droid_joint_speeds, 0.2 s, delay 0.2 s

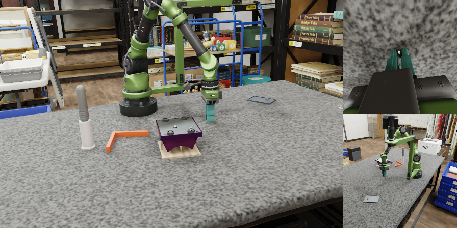R joints -19 28 26 123 -32 39 -27, 259 230 16, 0 0 -100, 98 -22 0, 11. Camera 1345 -289 467, -89 29 -34, 33 94 -4

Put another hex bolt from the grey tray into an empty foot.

[0.00, 0.00, 0.00, 0.00, 0.00, 0.00, 0.00, 0.75]
